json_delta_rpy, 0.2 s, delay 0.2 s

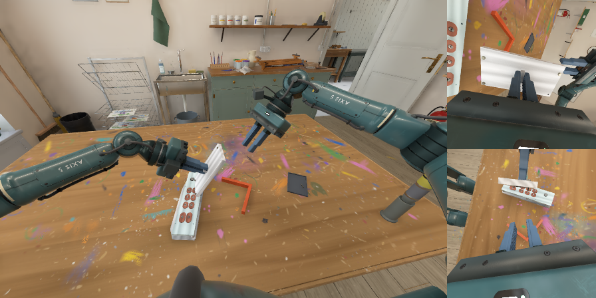R 491 -166 1005, -9 58 -81, 94 32 11, 22. L 473 -17 950, 0 -85 -53, 0 -53 85, 6. Base. Camera 115 -16 1287, 79 -15 -60, -18 -98 0

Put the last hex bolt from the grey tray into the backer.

{"right": {"position": {"x": -0.8, "y": -38.4, "z": -23.5}, "rotation": {"roll": -3.4, "pitch": -1.4, "yaw": 9.2}}, "left": {"grip": 0.00}}
